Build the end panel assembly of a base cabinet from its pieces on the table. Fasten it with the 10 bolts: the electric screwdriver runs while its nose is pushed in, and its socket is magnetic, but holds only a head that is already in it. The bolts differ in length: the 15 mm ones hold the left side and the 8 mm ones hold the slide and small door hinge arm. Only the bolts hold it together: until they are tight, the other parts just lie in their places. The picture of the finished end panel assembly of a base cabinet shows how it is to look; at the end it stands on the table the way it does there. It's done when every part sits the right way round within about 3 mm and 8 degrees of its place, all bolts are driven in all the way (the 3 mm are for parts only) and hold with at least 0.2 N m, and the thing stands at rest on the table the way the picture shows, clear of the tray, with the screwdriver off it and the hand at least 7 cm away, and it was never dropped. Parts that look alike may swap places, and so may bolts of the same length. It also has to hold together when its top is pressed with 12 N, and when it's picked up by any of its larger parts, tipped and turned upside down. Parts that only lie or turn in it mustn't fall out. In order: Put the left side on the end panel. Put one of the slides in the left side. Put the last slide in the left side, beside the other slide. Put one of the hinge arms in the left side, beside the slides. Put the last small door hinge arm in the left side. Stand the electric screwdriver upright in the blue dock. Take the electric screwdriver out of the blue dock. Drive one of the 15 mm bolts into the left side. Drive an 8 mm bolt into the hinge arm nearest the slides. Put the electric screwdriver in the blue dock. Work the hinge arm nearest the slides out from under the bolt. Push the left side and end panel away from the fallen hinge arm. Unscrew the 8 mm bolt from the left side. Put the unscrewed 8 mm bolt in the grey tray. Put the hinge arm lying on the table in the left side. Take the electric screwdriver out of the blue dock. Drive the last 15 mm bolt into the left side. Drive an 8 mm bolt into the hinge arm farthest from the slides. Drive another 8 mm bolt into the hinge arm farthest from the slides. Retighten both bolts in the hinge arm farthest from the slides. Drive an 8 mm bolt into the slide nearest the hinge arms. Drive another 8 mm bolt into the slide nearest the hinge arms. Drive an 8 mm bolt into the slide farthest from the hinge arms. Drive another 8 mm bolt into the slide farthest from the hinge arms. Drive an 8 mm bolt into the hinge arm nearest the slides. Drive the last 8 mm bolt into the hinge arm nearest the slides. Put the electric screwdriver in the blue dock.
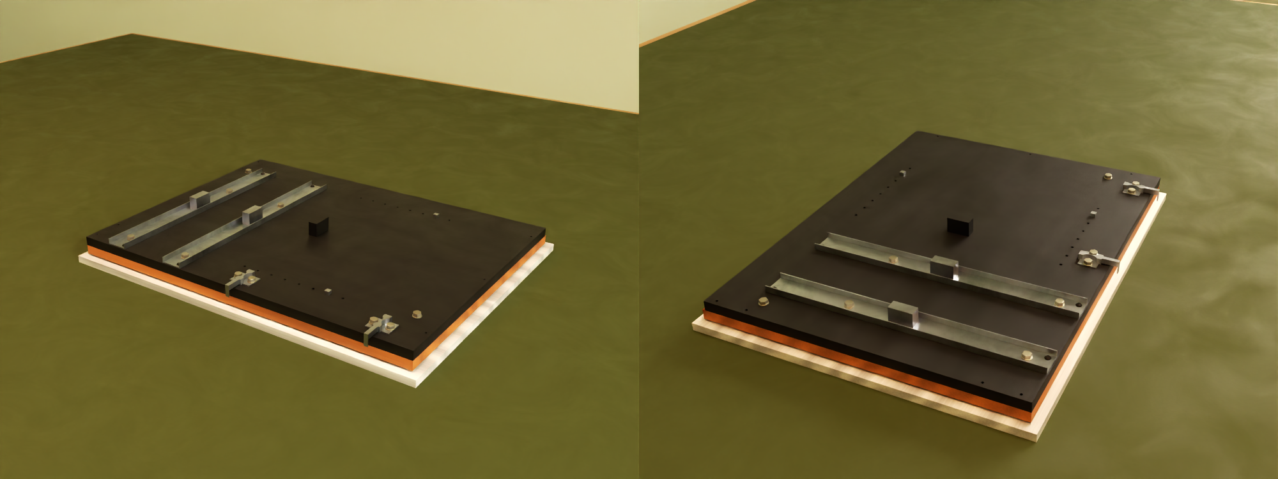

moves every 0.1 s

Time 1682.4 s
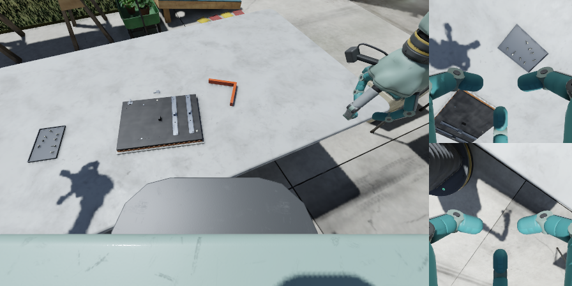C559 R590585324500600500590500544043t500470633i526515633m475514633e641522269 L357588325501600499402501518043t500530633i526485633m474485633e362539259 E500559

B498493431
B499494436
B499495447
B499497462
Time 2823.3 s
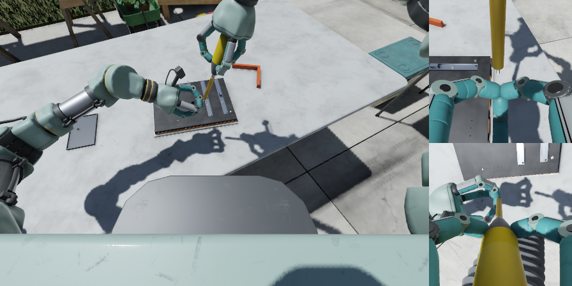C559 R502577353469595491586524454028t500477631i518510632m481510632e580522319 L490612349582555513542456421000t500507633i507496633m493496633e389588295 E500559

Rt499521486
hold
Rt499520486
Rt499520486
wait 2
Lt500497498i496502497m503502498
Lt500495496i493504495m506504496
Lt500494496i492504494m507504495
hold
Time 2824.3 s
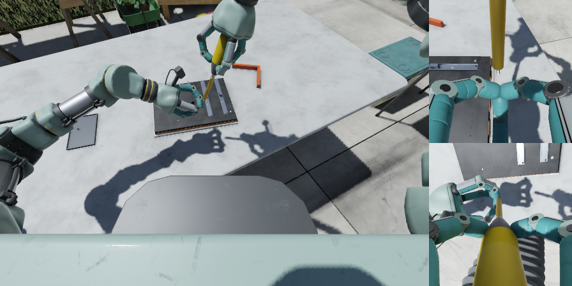C559 R502577353469595491586524454028t500477631i518510632m481510632e580522319 L490612349582555513542456421000t500507633i507496633m494496632e389588295 E500559

hold
hold
hold
hold
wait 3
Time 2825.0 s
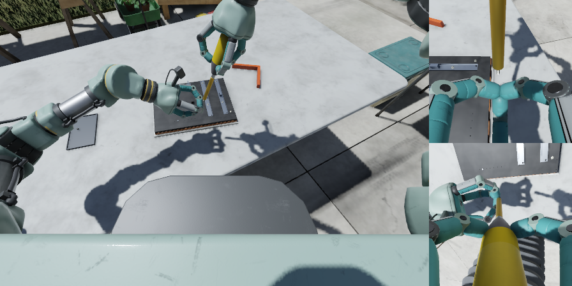C559 R502577353469595491586524454028t500477631i518510632m481510632e580522319 L490612349582555513542456421000t500507633i507496633m494496632e389588295 E500559

hold
hold
hold
hold
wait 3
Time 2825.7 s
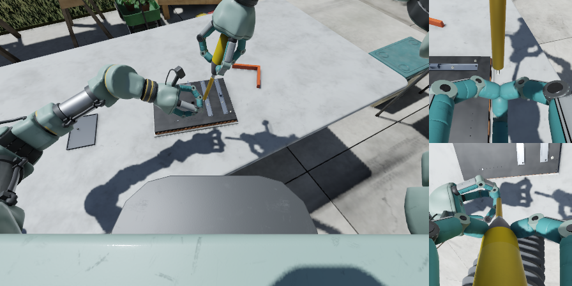C559 R502577353469595491586524454028t500477631i518510632m481510632e580522319 L490612349582555513542456421000t500507633i507496633m494496632e389588295 E500559

B500500502
B501500514
Rt499521487 B502501532
Rt499521487 B503501548
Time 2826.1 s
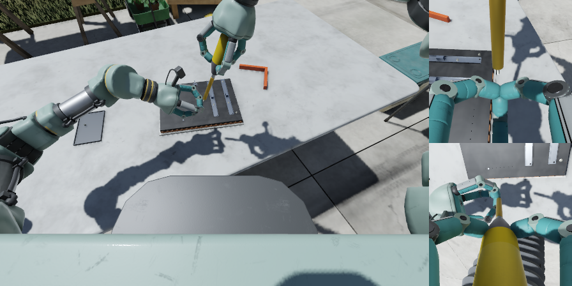C559 R499577353469594490586524456028t500477631i518510632m481510632e579522319 L487612349582555515544456422000t500507633i507496633m494496632e388588295 E500559

B503502554
Rt499521486 L499499499 B503502550
Rt499521486 B502501536
Rt499521486 B501500519
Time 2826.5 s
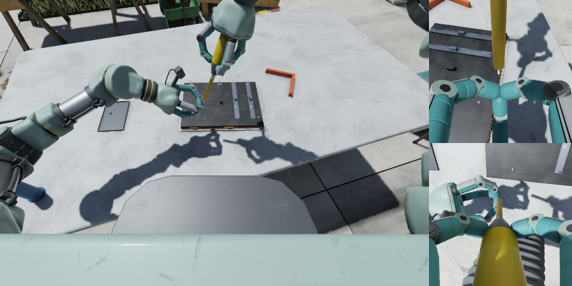C559 R503577352469595490587523456028t500477631i518510632m481510632e582522319 L491612348582555515544455422000t500507633i507496633m494496632e392588293 E500559

Rt499521486 B503501516
Rt499521486 B506502529
Rt499521486 B510503546
Rt499521486 B511503554
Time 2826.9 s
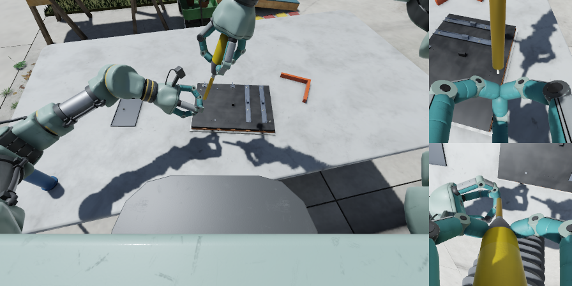C559 R499577355469594490587524456028t500477631i518510632m481510632e579523321 L487612351582555515545456422000t500507633i507496633m494496632e389588296 E500559

R497499500t499521486 B510503550
Rt499521486 B507502536
Rt499521486 B504501518
Rt499521486 B503501516
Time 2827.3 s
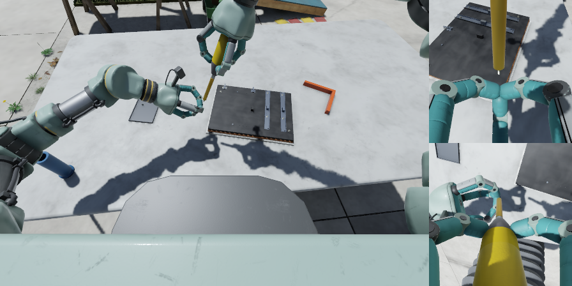C559 R501577351469595490586523455028t500477631i518510632m481510632e580522317 L489612347582555514543455422000t500507633i507496633m494496632e389587292 E500559

Rt499521486 B505501529
B508501546
B510501553
B510501550
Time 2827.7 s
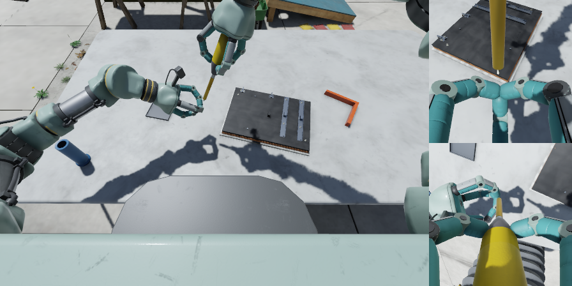C559 R498579354469595490587524457028t500477631i518510632m481510632e578524320 L486614350582555516545455422000t500507633i507496633m494496632e388590294 E500559

Rt499521486 B508501537
Rt499521486 B503500518
Rt499521486
Rt499521486
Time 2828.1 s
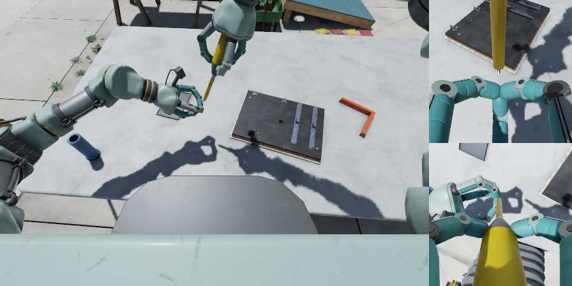C558 R501576356469595491585523454028t500477631i518510632m481510632e579521322 L489611353583555513542455421000t500507633i507496633m494496632e388586299 E500558

Rt499521486
Rt499521486
Rt499521486
Rt499521486
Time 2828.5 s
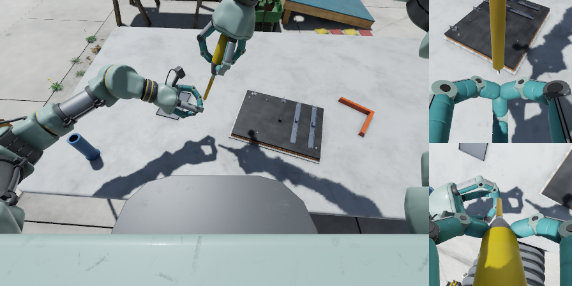C557 R501576357469595491585524453028t500477631i518510632m481510632e578521322 L489611354583555513542455421000t500507633i507496633m494496632e388587300 E500559

Rt499521486
Rt499521486
Rt499521486
Rt499521486
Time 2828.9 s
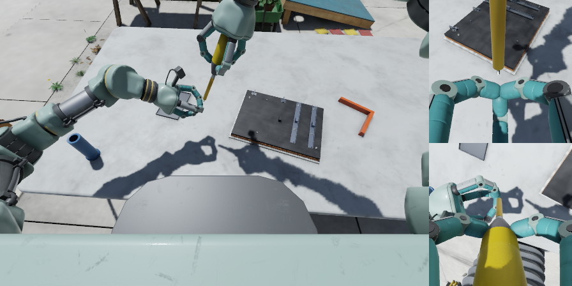C557 R501576357469595491585524454028t500477631i518510632m481510632e578521323 L489611354583555513542456421000t500507633i507496633m494496632e388587300 E500559

Rt499521486
Rt499521486
Rt499521486
Rt499521486
Rt499521486
Rt499521486
Rt499521486
Rt499521486
Rt499521486
Rt499521486
Rt499521486m525481476
Rt499521486
Rt499521486
Rt499521486
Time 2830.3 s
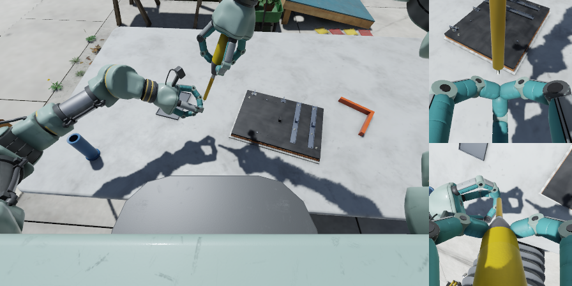C557 R501576357469595491585524454028t500477631i518510632m481510632e578521322 L489611354583555513542456421000t500507633i507496633m494496632e388587300 E500559

Rt499521486
Rt499521486
Rt499521486
Rt499521486
Rt499521486
Rt499521486
Rt499521486
Rt499521486
Rt499521486
Rt499521486
Rt499521486
Rt499521486
Rt499521486
Rt499521486
